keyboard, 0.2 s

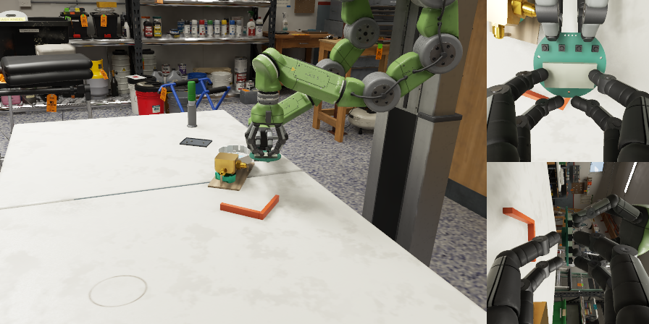R 78 469 1300, 3 -1 -100, 0 -100 1, 15, tips 18 -17 145, 18 15 145, -18 15 145, -18 -15 145. L 78 449 1229, 1 100 1, 100 -1 2, 48, tips 19 32 146, 18 -32 146, -18 -12 141, -18 12 141. Base. Camera 1355, 1 37 93, 100 -3 0

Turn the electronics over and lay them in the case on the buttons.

R> d1 s6 z9 index 0 1 0 L> x15 thumb 0 6 2 index 0 -9 3 middle 0 -8 3 ring 0 8 3
